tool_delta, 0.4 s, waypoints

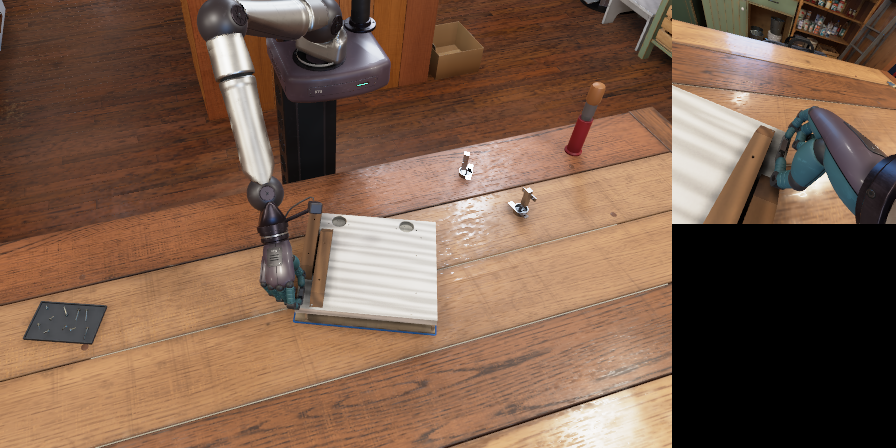R -64 1038 739, 34 94 -6, -11 -3 -99, 20, tips 16 21 106, 17 69 108, 6 43 74, -10 40 66, -21 39 59. Base. Camera 1087, 1 74 68, 100 -1 0

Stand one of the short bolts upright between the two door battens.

R508500463500500500497t501503500i500500500m500500500r500500500l500500500
